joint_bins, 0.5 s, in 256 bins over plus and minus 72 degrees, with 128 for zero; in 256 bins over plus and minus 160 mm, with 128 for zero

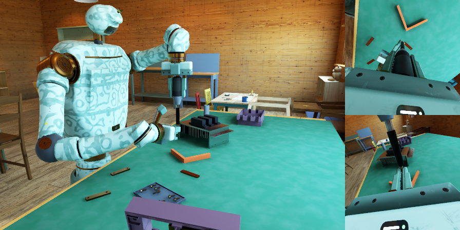R joints 33 34 -31 100 125 -61 -50, 498 -67 160, 17 97 -17, 98 -18 0, 4. L joints 115 -1 -91 70 143 -115 32, 500 -58 298, 1 0 -100, 98 21 1, 37. Torso joints 279. Base. Camera 880 -937 445, -40 88 -23, 91 41 -1

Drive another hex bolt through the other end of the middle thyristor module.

128 128 128 128 128 128 128 0 127 128 128 129 127 129 128 63 128 128 128 128
